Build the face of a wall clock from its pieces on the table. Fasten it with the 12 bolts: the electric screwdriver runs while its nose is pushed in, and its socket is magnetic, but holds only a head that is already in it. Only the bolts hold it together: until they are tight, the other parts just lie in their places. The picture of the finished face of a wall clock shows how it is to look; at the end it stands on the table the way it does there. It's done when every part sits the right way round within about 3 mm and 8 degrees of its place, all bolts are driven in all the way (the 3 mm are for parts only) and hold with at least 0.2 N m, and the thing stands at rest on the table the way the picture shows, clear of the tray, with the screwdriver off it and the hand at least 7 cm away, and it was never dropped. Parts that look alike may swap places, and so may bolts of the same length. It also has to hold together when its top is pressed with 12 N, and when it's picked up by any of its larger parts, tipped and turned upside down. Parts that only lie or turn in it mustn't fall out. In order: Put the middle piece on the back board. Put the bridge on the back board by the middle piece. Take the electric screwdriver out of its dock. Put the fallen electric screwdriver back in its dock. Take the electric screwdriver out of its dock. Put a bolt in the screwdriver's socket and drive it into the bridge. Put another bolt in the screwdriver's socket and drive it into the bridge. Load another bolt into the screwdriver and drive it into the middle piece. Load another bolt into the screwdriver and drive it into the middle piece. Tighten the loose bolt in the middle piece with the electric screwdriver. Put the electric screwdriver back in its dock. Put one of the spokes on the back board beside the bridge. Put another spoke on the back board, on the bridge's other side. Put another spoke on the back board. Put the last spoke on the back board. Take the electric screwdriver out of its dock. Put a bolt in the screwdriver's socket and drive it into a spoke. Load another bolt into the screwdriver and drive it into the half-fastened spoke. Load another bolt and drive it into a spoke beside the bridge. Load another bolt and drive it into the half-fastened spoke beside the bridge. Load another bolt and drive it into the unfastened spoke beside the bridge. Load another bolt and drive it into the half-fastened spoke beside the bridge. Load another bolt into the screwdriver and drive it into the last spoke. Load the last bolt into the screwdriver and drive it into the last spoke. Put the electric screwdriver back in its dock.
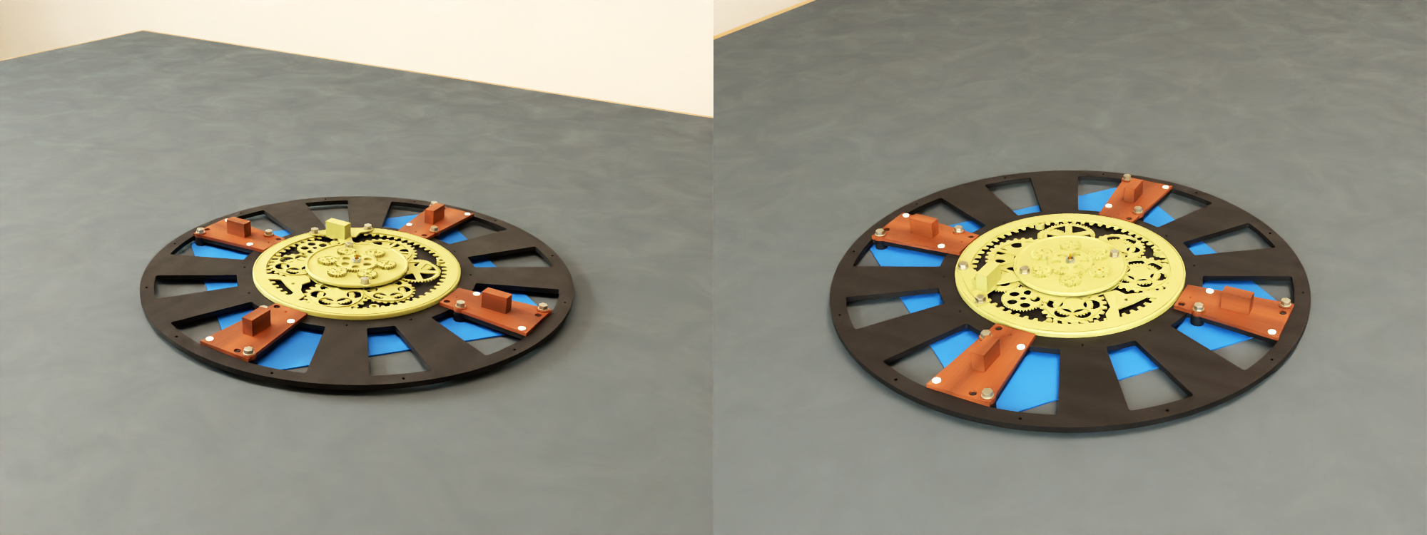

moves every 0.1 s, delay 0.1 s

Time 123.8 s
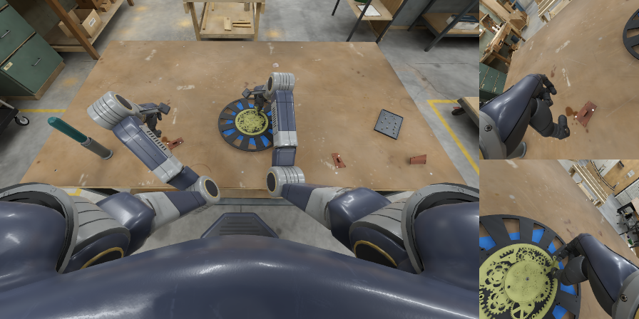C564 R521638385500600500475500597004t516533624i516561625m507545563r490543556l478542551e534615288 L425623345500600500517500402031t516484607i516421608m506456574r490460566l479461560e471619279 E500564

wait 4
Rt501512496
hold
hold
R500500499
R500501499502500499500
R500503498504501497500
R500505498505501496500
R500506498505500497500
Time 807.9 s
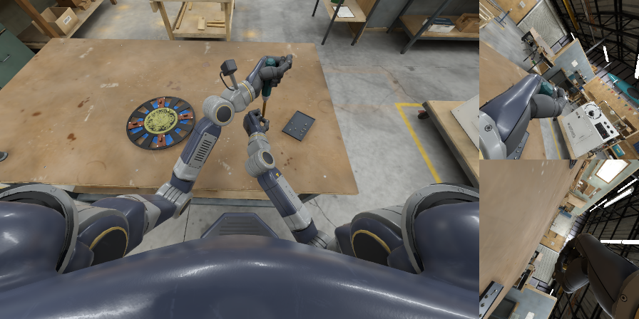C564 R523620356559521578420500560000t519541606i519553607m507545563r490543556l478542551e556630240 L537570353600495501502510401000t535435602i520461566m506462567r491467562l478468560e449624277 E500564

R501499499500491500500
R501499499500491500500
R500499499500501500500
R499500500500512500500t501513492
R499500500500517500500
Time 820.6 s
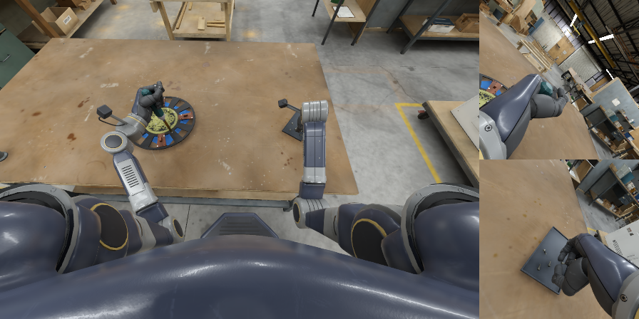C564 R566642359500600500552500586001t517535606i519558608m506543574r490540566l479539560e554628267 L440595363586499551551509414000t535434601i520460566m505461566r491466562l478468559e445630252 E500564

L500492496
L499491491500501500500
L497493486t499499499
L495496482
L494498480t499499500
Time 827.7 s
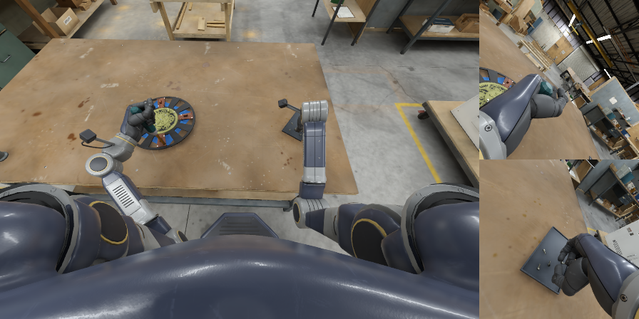C564 R565642359500600500552500586001t517535606i519558608m506543574r490540566l479539560e554628268 L436597346587499550550510414000t535435601i520460566m506461566r491466562l478468559e451630243 E500564

L499508500
L498508500499500499500
Lt500498500
hold
hold
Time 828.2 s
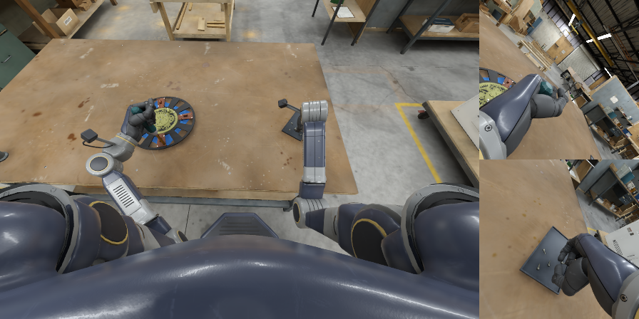C564 R565642360500600500552500586001t517535606i519558608m506543574r490540566l479539560e554628268 L436598346587500550549510414000t535435602i521460566m506461566r491466562l478468560e451630243 E500564

Lt499498499
Lr498490492
hold
Lm499493489
hold
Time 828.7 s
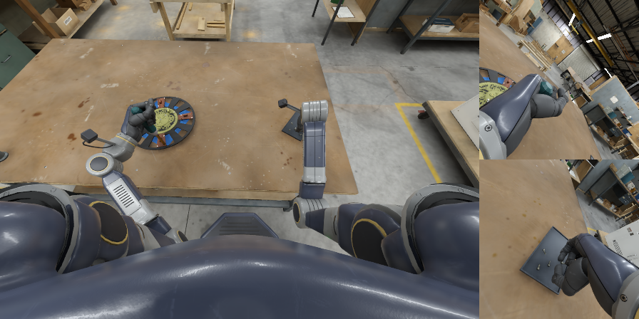C564 R565642360500600500552500586001t517535606i519558608m506543574r490540566l479539560e554628268 L436598346587500550549510414000t535435603i520460566m506461566r491466562l478468560e451630243 E500564

Lt499498498
hold
hold
Li500493490l500491489
hold
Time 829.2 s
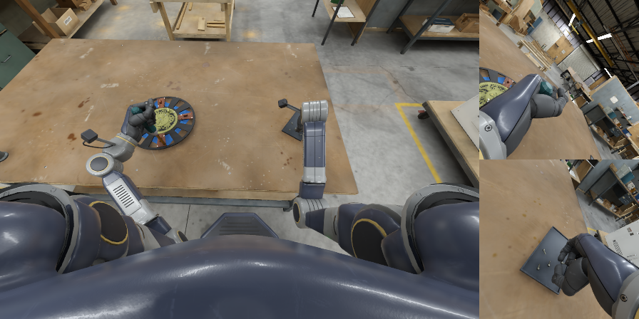C564 R565642360500600500552500586001t517535606i519558608m506543574r490540566l479539560e554628268 L436598346587500550549510414000t535434602i520460566m505461566r491466562l478468560e451630243 E500564

hold
hold
hold
Lt499499499
hold
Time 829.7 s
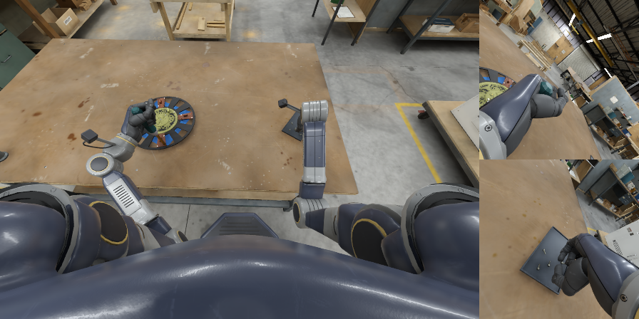C564 R565642360500600500552500586001t517535606i519558608m506543574r490540566l479539560e554628268 L436598346587500550549510414000t535434602i520460566m505461566r490466562l478468560e451630243 E500564

hold
Lr499489492
Li501493490
hold
hold
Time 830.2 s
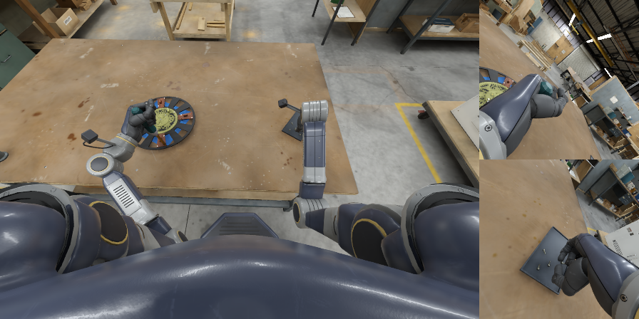C564 R565642360500600500552500586001t517535606i519558608m506543574r490540566l479539560e554628268 L436598346587500550549510414000t535435602i520460566m505461566r491466562l478468560e451630243 E500564

hold
hold
hold
Ll499491489
hold
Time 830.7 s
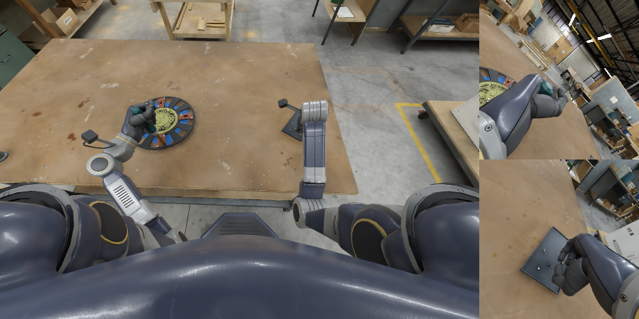C564 R565642359500600500552500586001t517535606i519558608m506543574r490540566l479539560e554628268 L436598346587499550549510414000t535435602i520460566m505461566r491466562l478468560e451630243 E500564

hold
Lr498490492
hold
hold
hold
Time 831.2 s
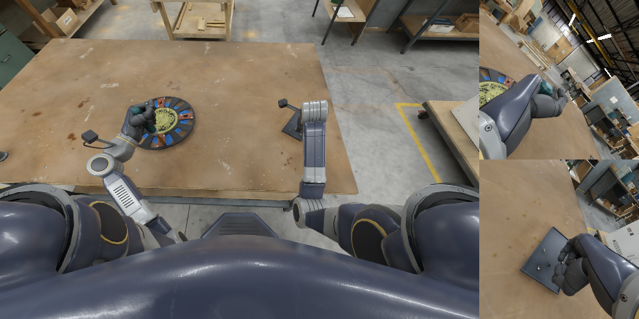C564 R565642359500600500552500586001t517535606i519558608m506543574r490540566l479539560e554628268 L436598346587499550549510414000t535435602i520460566m505461566r490466562l478468559e451630243 E500564

hold
L499504499l500491488
hold
hold
hold
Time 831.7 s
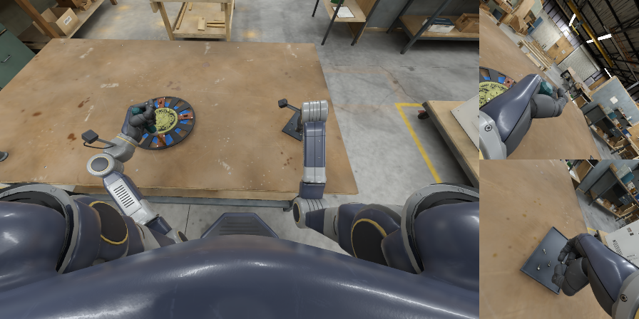C564 R565642359500600500552500586001t517535606i519558608m506543574r490540566l479539560e554628268 L436598346587499550550510414000t535435602i520460566m505461566r490466562l478468559e451630243 E500564

hold
Lm500493489
hold
hold
hold
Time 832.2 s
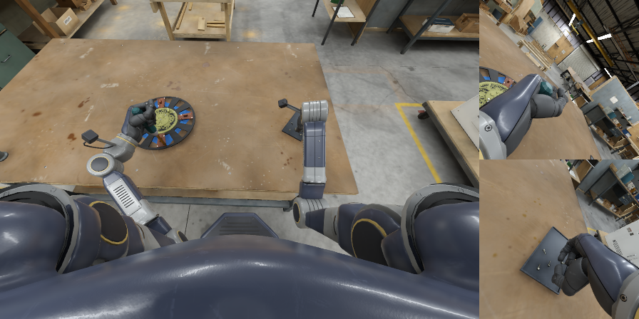C564 R565642359500600500552500586001t517535606i519558608m506543574r490540566l479539560e554628268 L436598346587499550549510414000t535435602i520460566m506461566r490466562l478468559e451630243 E500564

hold
Lr499490491
hold
L498503499l500491489
L498500499
L500499502498499500500
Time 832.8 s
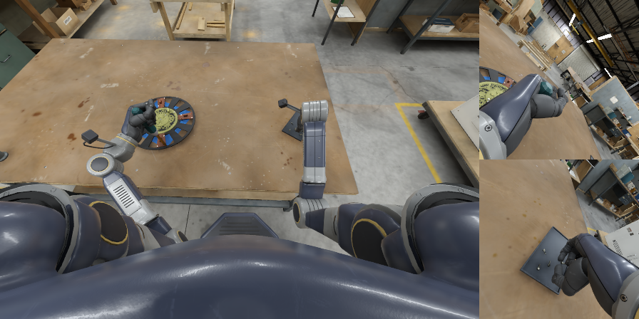C564 R565642359500600500552500586001t517535606i519558608m506543574r490540566l479539560e554628268 L436598346587499550549510414000t535435602i520460566m506461566r491467562l478468559e451630243 E500564

L503500509494499502500t499499500
L506503516489500504500
L508507522485500505500
L509510525483500506500r499489492l500492489
L510512525482500507500m500493488
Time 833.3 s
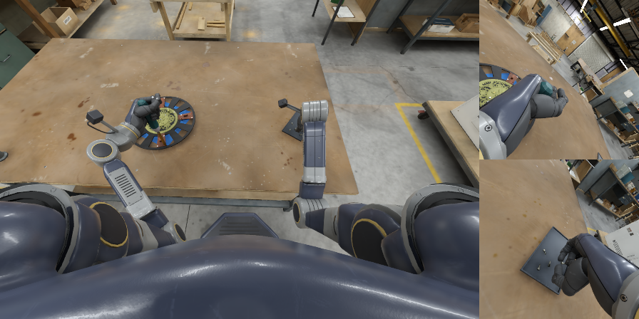C564 R566642359500600500552500586001t517535606i519558608m506543574r490540566l479539560e554628268 L440601356586516548550495413000t534435602i520460566m506461566r491467562l478468559e445630251 E500564

L509511523484499506500t499498499
L507510518487499505500
L505504512490500504500
L503496506
L502489499500500500500t499498498
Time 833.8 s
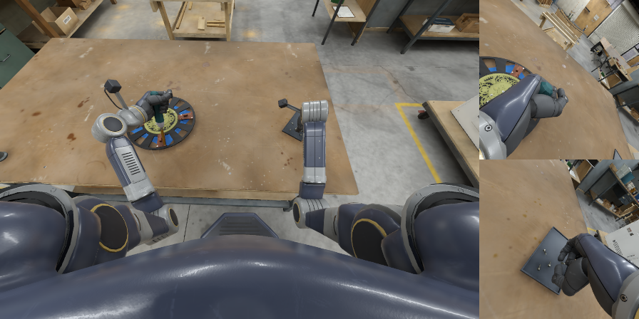C564 R566642359500600500552500586001t517535606i519558608m506543574r490540566l479539560e554628267 L443606364584533543551481416000t534435602i520460566m506461566r491466562l478468559e440629260 E500564

L502486492504500499500
L503481485507500498500m499493489
L505472477512500496500
L506465471516500495500
L507464469516500494500t499499499l501492490
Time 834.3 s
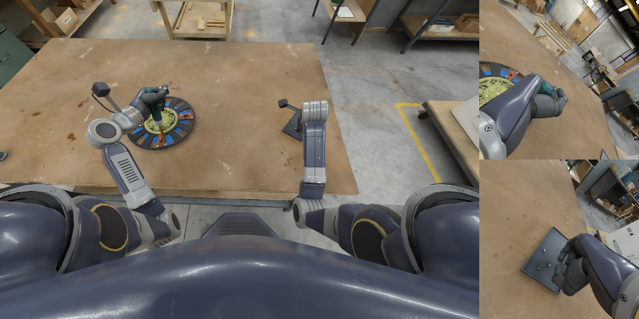C564 R566642359500600500552500586001t517535606i519558608m506543574r490540566l479539560e554628267 L445595357585521547550490414000t534434601i520460566m505461566r491466562l478468559e442630256 E500564

L506469474514500495500r498489492
L505478482511501496500
L502487489506501498500
L501495495502500499500
hold
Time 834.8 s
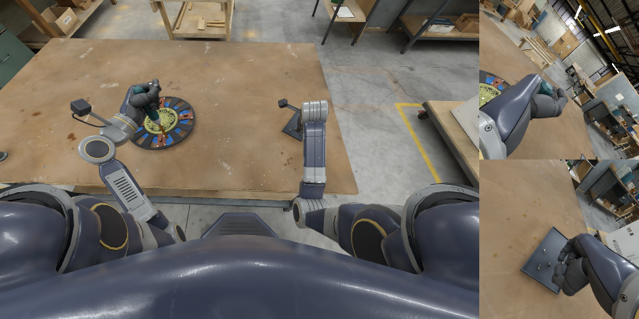C564 R566642359500600500552500586001t517535606i519558608m506543574r490540566l479539560e554628267 L447582347586505550550504413000t534435601i520460566m505461566r490466562l478468559e448630247 E500564

Lt499499500
L500499499m500493489l500492490
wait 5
Lt500498499
Li501494489
hold
L500499499500500501500
Lr499489492
hold
hold
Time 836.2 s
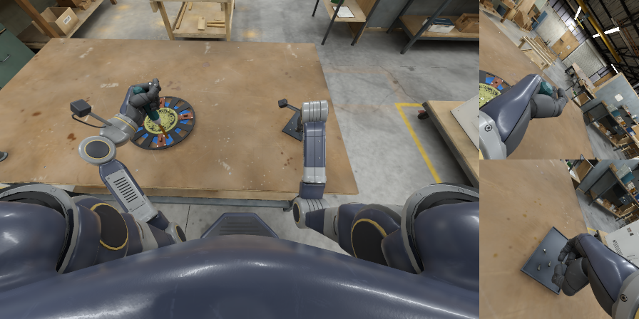C564 R566642359500600500552500586001t517535606i519558608m506543574r490540566l479539560e554628267 L447582347586505550550504413000t535434601i520460566m505461566r491466562l478468559e448630247 E500564

hold
Lt499498498
hold
hold
hold
hold
hold
hold
Li500493490
Ll500491491
Lt499499500
hold
hold
hold
hold
Li501494490
hold
hold
Lt499498499
hold
Ll500492490
hold
Lt499498498
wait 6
Li501493490
Lt500499499
hold
hold
hold
Ll501492489
hold
Lt499499500
hold
Ll500492490
hold
hold
hold
hold
Lr499489493
Lt499498499
hold
hold
hold
hold
hold
Lr498490492
R500500501
R498502502 Lm500493490
R495505505
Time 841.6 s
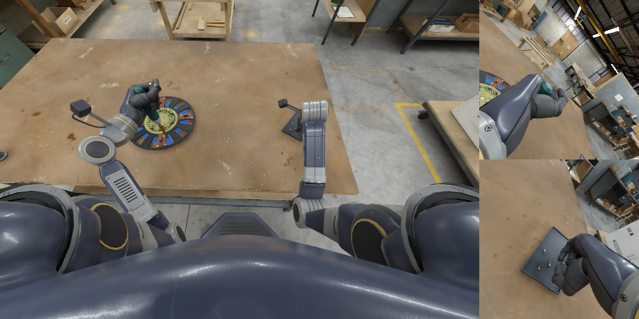C564 R566642360500600500552500586001t517535606i519558608m506543574r490540566l479539560e554627268 L447582347586505550550504413000t534435602i520460566m505461566r490466562l478468559e448630247 E500564

R494507507
R494508507
R495508505 Lt500498498
R497507502
R499506500 L501499498r499489492
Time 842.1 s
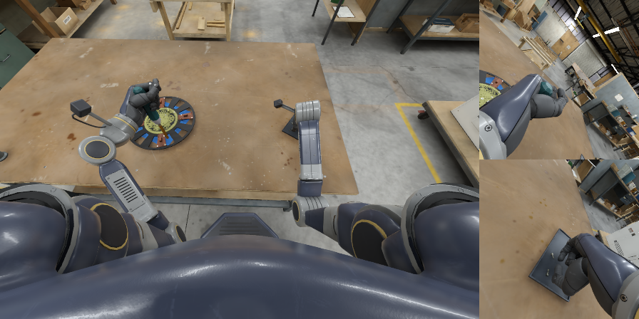C564 R563646363500600500552500586001t517535606i519558608m506543574r490540566l479539560e554627269 L447582347586505550550504413000t535435602i520460566m506461566r490466562l478468559e448630247 E500564

R500505499 Lt499498499
Lm500493489
R500500499 L500499499
hold
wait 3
R501500498
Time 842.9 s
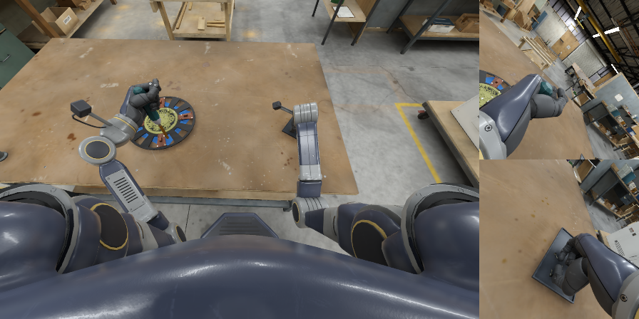C564 R562648363500600500552500586001t517535606i519558608m506543574r490540566l479539560e554627268 L447582347586505550550504413000t535434602i520460566m506461566r491466562l478468559e448630247 E500564

R502501498 Ll500492491
R504501497
R506500496i499501501
R507500495
R508501495t500502500i499499501 Lt499499499
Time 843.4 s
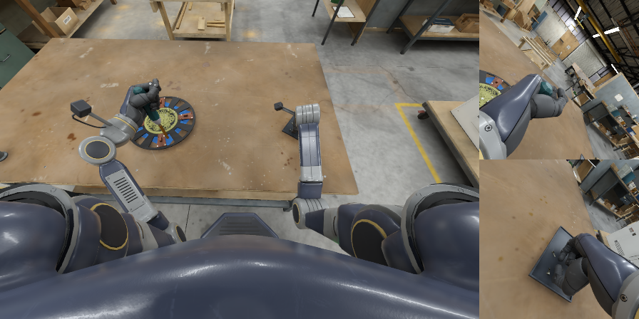C564 R564648362500600500551500586001t517535606i518558608m506543574r490540566l479539560e554628267 L447582347586505550550504413000t535434602i520460566m506461566r491466562l478468560e448630247 E500564

R508501495i500499500r500500499
R507501494t501504498i501497498m500501498r500500497l500500498
R506501495t501505498i501496498m500500497
R504500497m500500497r500500497l501500497
Rm500500497r500500497 Ll501492490
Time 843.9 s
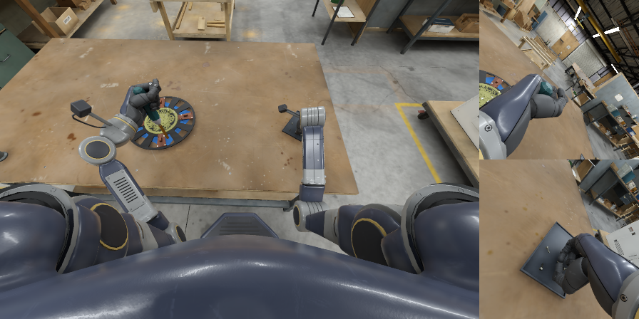C564 R567648360500600500551500586000t518540604i519554606m506543571r490540563l479539557e554628265 L447582347586505550550504413000t535435601i520460566m506461566r491466562l478468560e448631247 E500564

R501500499i500498500m500500497r500500497l501501497
Rt500502499i500497499m500500497r500500497
Rt500503499m500500497r500500497l500500498
R500501499m500500497r500501497l500500498 Lm499493489
Rm500500497l500500498 Ll500492490
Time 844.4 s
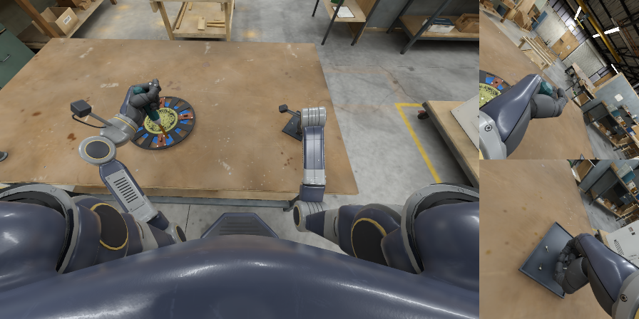C564 R568648360500600500552500586000t518540605i519554606m506543567r490540559l479540554e554628265 L447582347586505550550504413000t535435601i520460566m506461566r491466562l478468560e448631247 E500564

Rr500501498l500501498
Rm500501498r500501498
Rl500501499 Lt499498500
Rm500501499r500501499l500501499
Rr500502499
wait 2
Lm500493489
Lt499498498
Ri501497499
hold
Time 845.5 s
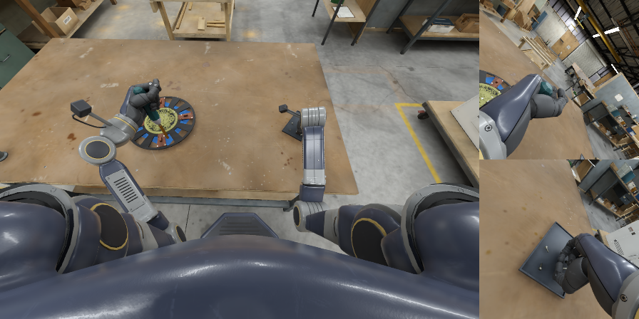C564 R568648360500600500552500586000t518540605i519554606m506545563r490543556l478542551e554628265 L447582347586505550550504413000t534435602i520460566m505461566r491466562l478468559e448631247 E500564

hold
R500502499e496500501
R500501499t500507497i500493497m500500501r499500501l501500501
R500499499t501512493i502489493
R500496499t502513493i503488493
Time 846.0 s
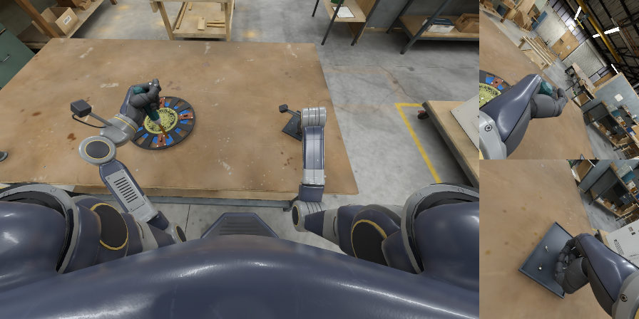C564 R568648360500600501552500586000t518540605i519554606m506545563r490543556l478542551e554628265 L447582347586505550550504413000t534435602i520460566m505461566r491466562l478468559e448630247 E500564

R500490499t502513492i503487492m500500499
R500486499r500500499l500500499 Lt499499498r499490491
R500486500
R500490500
Lm500494488
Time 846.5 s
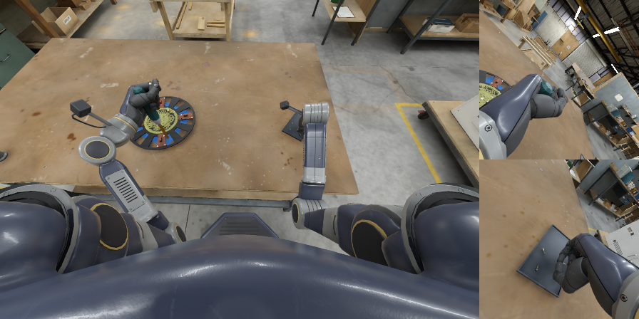C564 R568644360500600500552500586000t518541605i519553607m506545563r490543556l478542551e554628267 L447582347586505550550504413000t534435601i520460566m505461566r491467562l478468559e448631247 E500564

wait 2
Ri503487491 Lt500499500r499489492
R500498499 L501499499
R497494499500499497500 L506498499500502500500
R493487498501496494500 L514496500500504500500
R486477496501491489500 L526493502500507500500
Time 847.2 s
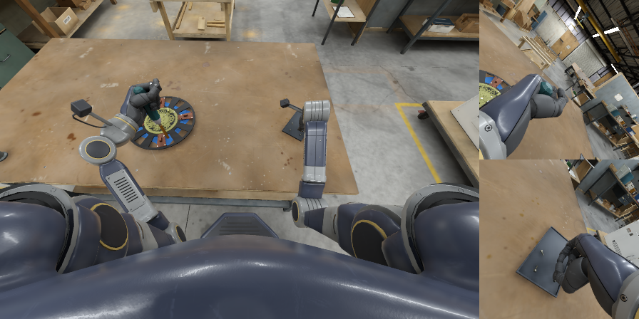C564 R567642360501600500551499586000t518541605i519553607m506545563r490543556l478542551e553627268 L448582347587505549549504413000t535435601i520460566m506461566r491466562l478468559e448630247 E500564

R480471493502488484500 L537490504501510500500m500493489
R479475492502485480500 L544489504501512500500
R482485490502484479500 L547488503501513500500t500498500
R483491489502484478500 L548488503501513500500
R483493488502484478500 L548488504501512500500
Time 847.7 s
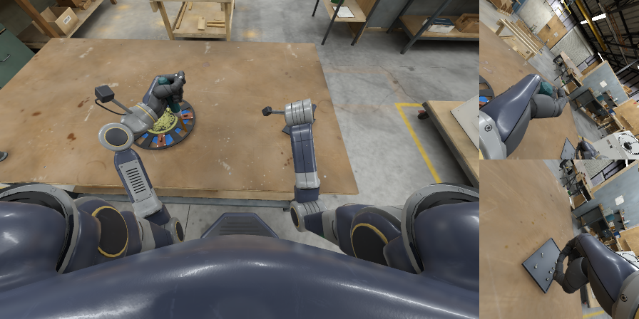C564 R559630357531595507527484595000t518541605i519553607m506545563r490543556l478542551e553628265 L468577349595503531531505405000t535435602i520460566m506461566r491466562l478468559e445630252 E500564

R482494487502483479500 L548488504501512500500
R482495487503483479500 L548489504500513500500t499498499
R482496487503484478500 L549489503500513500500
R481497486502484478500 L549488503501513499500
R480498486502484479500 L548488503501513499500t499498498e497491529
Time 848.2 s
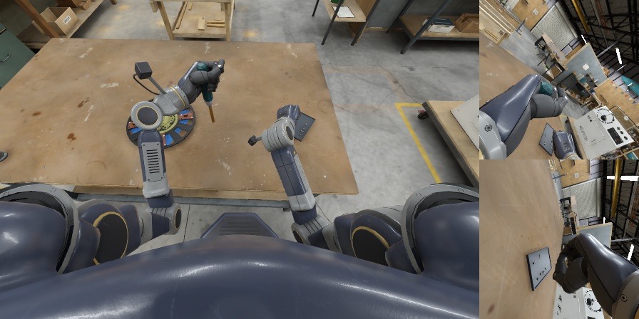C564 R550626351562574526488476596000t518541605i519553607m506545563r490543556l478542551e554630252 L495571351600501507507506400000t535435603i520460566m506461566r491466562l478468559e442628265 E500564

R479499485502484479500 L548489503501512500500r498489493
R478499485503484478500 L548489504501512500500
R477499486503484478500 L548488504501513500500i501494489l500492490
R478500489502483479500 L546492503501511500500
R480500493502484479500 L543498500501510500500
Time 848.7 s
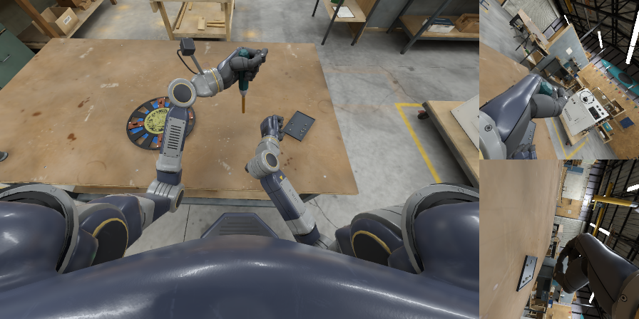C564 R538624344575540553448487584000t518541605i519553607m506545563r490543556l478542551e557629235 L525565352598499480480508402000t535434602i520460566m506461566r490466562l478468559e445620285 E500564

R479499500502488484500 L532507496501506500500
R478499509501492490500 L519515493m499493489
R479498517501495494500 L509515493
R482498521 L505510494r499490492
R487499518500499499500 Lt499499498
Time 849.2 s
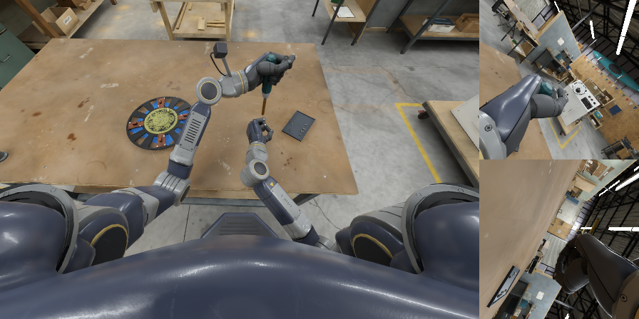C564 R526623349572522566432499574000t518541605i519553607m506545563r490543556l478542551e556630242 L538570349596499473473509404000t535434602i521460566m505461566r490466562l478468559e448621284 E500564

R492499511500499499500
R496499504
L500499498m500493489
R500499499t502513492 Lt499499500i500493490
hold
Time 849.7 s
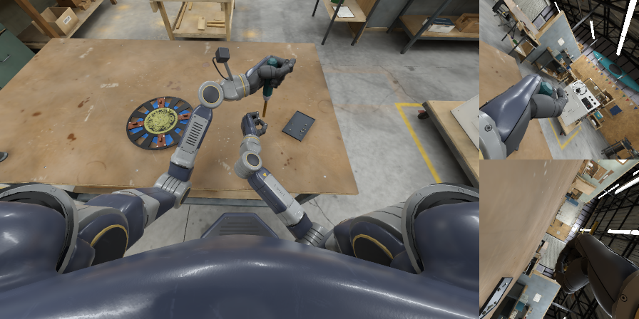C564 R523623354571521567432500573000t518541605i519553607m506545563r490543556l478542551e555630246 L538571349596499473473509404000t535435601i521460566m505461566r491466562l478468559e448621283 E500564

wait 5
Li501493490
hold
hold
hold
hold
Lt500498500
hold
Ri503487490
Lm500493490
hold
hold
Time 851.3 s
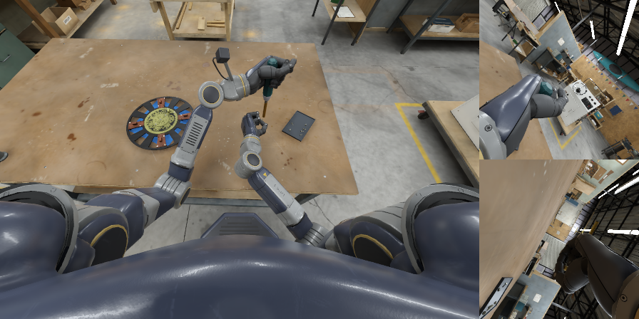C564 R523623354571521567432500573000t518541605i519553607m506545563r490543556l478542551e555630246 L538571349596499473473509404000t535435603i520460566m506461566r491466562l478468559e448621283 E500564

hold
Lt499498498
hold
L500499500500498500500i501493490r499489493
L499499501501494500500
L499499503501488501500
L500499505500482501500m500493489
L500499507500479500500
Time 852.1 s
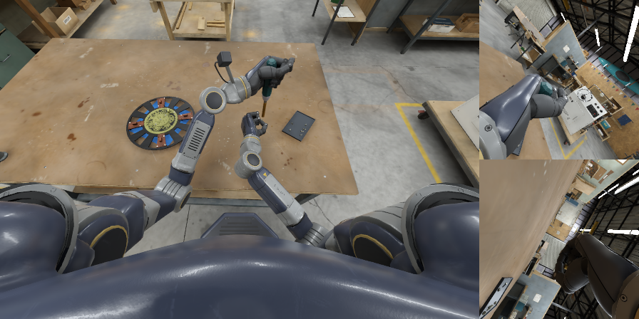C564 R523623354571521567432500573000t518541605i519553607m506545563r490543556l478542551e555630246 L538571352599499490490509401000t535434602i520460566m506461566r491466562l478468559e450623279 E500564

L500498507500478500500
L500498505500482501500m500494490
L500499503501488501500
Rt501513493 L500499502501494500500
L500499500500498500500r498490492
